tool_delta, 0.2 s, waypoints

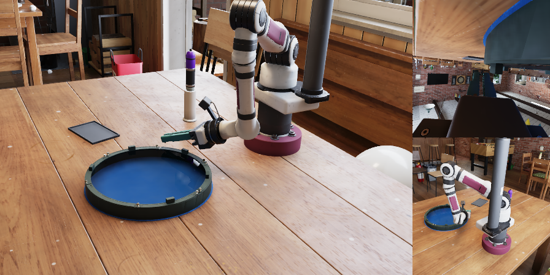R -93 524 1163, -85 33 41, -44 0 -90, 6. Camera 585, 1 41 91, 100 -3 0

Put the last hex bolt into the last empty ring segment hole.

R503509502499500500494
